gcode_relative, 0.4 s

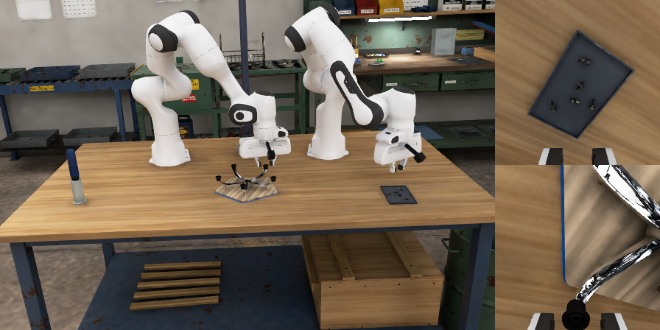R 330 66 833, 0 -1 -100, 20 -98 1, 38. L 514 529 864, 0 0 -100, 50 -87 0, 24. Camera 2078 5 1493, -93 -1 -36, 1 100 -4

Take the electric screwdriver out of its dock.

T1 G91 G1 X8.5 Y-40.0 Z52.4 A0.4 B0.3 C-0.4 S58.0
T2 G91 G1 X0.0 Y0.1 Z0.0
